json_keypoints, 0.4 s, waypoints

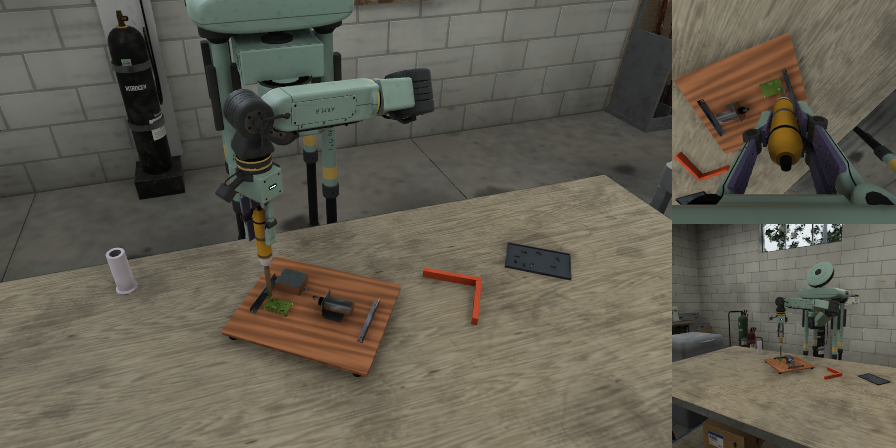R 600 -133 203, -1 0 -100, -83 -56 1, 29. Base. Camera 1392 -207 779, -78 22 -58, 28 96 -1
{"arm": {"points": [601.1, -132.8, 323.3, 620.5, -119.7, 203.1, 580.1, -147.1, 203.5]}, "base": [0.0, 0.0, 0.000]}

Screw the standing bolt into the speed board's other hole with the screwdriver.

{"arm": {"points": [602.2, -130.3, 323.3, 609.7, -126.7, 203.2, 593.1, -137.9, 203.5]}, "base": [0.5, 0.0, 0.000]}
